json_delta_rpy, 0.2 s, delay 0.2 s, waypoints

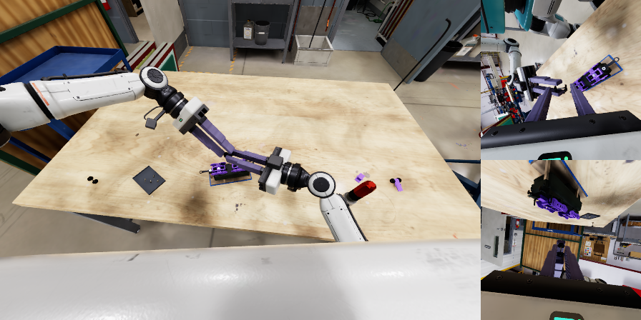R 434 12 172, 49 85 -18, -87 50 1, 19. L 447 35 183, -35 -66 -66, 33 58 -75, 49. Base. Head -2 56. Camera 141 -3 584, 56 -2 -83, -4 -100 0

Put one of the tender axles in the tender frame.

{"right": {"rotation": {"roll": -0.4, "pitch": 0.5, "yaw": -0.1}, "grip": 0.13}, "left": {"position": {"x": 0.0, "y": 0.0, "z": 0.2}, "rotation": {"roll": 0.0, "pitch": 0.4, "yaw": 0.0}, "grip": 0.23}, "base": {"forward": 0.0, "left": 0.0, "turn_left": -0.1}, "head": {"pan": 0.2, "tilt": -0.2}}
